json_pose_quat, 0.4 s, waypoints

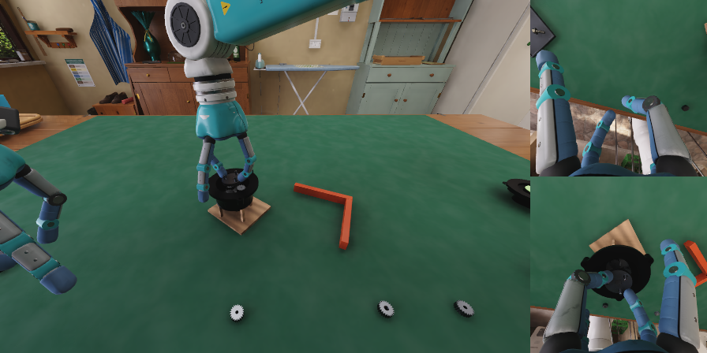R 456 40 102, -11 -8 -99, -48 -87 12, 26, tips 0 -19 122, 76 0 122, 0 20 122, -76 0 121. L 299 241 125, 0 0 -100, 87 -50 0, 17, tips 0 15 123, 93 0 111, 0 -15 123, -95 0 110. Base. Head -3 35. Camera 165 -5 299, 82 -5 -58, -6 -100 0
{"right": {"position": [0.456, 0.040, 0.102], "rotation": [0.053, 0.966, -0.249, -0.045], "gripper": 0.026, "thumb": [0.000, -0.019, 0.122], "index": [0.076, 0.000, 0.122], "middle": [0.000, 0.020, 0.122], "ring": [-0.076, 0.000, 0.121]}, "left": {"position": [0.299, 0.241, 0.125], "rotation": [0.002, 0.866, 0.500, 0.001], "gripper": 0.017, "thumb": [0.000, 0.015, 0.123], "index": [0.093, 0.000, 0.111], "middle": [0.000, -0.015, 0.123], "ring": [-0.095, 0.000, 0.110]}, "base": [0.000, 0.000, 0.000], "head": [-0.058, 0.612]}

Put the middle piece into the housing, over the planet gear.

{"right": {"position": [0.457, 0.040, 0.096], "rotation": [0.052, 0.966, -0.250, -0.044], "gripper": 0.011, "thumb": [0.000, -0.002, 0.112], "index": [0.076, 0.000, 0.121], "middle": [0.000, -0.006, 0.107], "ring": [-0.075, 0.000, 0.122]}, "left": {"position": [0.299, 0.241, 0.126], "thumb": [0.000, 0.016, 0.123], "index": [0.096, 0.000, 0.108], "middle": [0.000, -0.016, 0.123], "ring": [-0.097, 0.000, 0.108]}, "head": [-0.057, 0.612]}
